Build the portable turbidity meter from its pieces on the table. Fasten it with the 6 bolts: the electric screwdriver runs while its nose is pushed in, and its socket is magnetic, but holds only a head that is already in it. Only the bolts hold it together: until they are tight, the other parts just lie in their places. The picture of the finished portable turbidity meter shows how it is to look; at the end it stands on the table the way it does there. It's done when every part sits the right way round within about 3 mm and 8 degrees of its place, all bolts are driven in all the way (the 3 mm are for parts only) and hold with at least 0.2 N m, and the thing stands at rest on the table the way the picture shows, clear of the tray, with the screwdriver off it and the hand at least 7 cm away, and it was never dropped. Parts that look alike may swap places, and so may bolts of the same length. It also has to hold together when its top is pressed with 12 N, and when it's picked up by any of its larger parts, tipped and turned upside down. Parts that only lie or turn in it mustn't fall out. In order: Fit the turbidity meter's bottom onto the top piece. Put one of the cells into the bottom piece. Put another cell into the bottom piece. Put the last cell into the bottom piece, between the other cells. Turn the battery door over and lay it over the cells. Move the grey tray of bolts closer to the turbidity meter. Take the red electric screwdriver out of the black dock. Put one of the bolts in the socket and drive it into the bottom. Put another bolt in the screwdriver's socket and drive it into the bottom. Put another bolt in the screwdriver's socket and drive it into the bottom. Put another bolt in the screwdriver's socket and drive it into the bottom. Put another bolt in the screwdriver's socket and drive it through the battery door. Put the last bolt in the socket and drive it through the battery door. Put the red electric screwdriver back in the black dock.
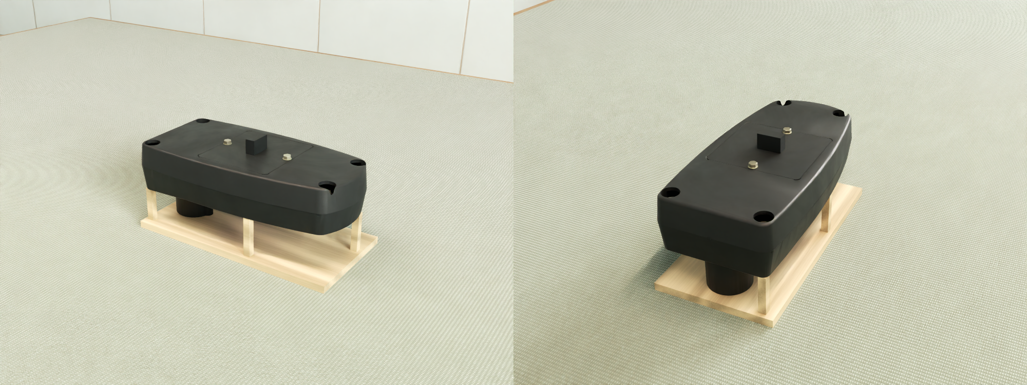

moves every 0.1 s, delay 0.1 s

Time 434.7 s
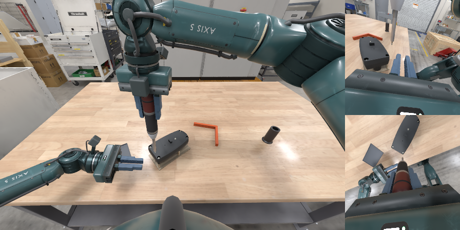C539 R482557319499600502598501482034e556513306 L472598311599515503503497400012e371572252 E500539

R514516535501500500500 L515501541498494523500
R512518528 L517502540499494522500
R508515517 L515506536498494521500
R504510508 L511509529498494519500
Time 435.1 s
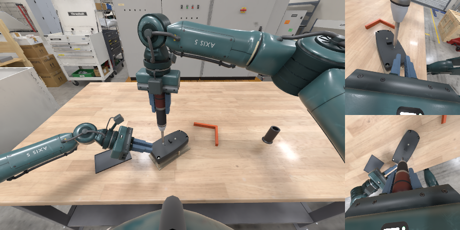C539 R487564333499600503598501482034e559518308 L479599328588547510512498401012e375567269 E500539

R501504502 L505510517498496513500
L501510507499498507500
L500509501500499503500
L501509500
